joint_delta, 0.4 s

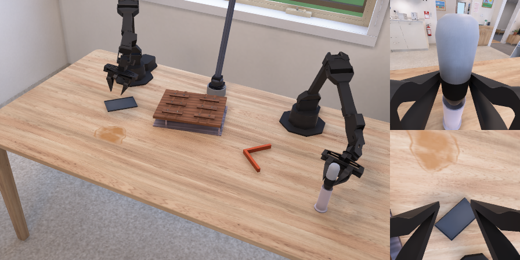R joints 29 4 103 -15 70 23, 418 -328 141, 18 -18 -97, 16 -96 21, 48. L joints -35 23 104 100 49 55, 584 651 143, 92 -27 -29, -28 -96 0, 37. Camera 1721 614 1085, -74 -31 -59, -42 91 4

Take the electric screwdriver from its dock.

R343532421626577297499 L500500500500500500490
